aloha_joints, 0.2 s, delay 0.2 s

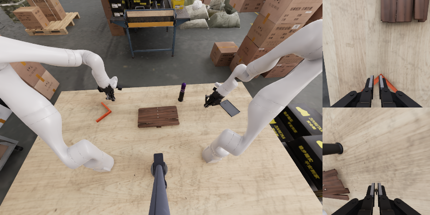R joints -42 34 -22 116 -12 42 16, 399 -389 91, -2 37 -93, -30 -89 -35, 6. L joints -34 37 -56 106 36 57 52, 470 304 151, 0 -1 -100, -100 0 0, 11. Camera -89 -5 814, 56 -4 -83, -7 -100 0
[-0.586, 0.644, -0.980, 1.845, 0.630, 0.999, 0.907, 0.13, -0.742, 0.592, -0.376, 2.025, -0.202, 0.739, 0.274, 0.07]

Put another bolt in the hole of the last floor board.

[-0.586, 0.644, -0.980, 1.845, 0.630, 0.999, 0.907, 0.13, -0.838, 0.662, -0.678, 2.161, -0.225, 0.602, 0.639, 0.00]
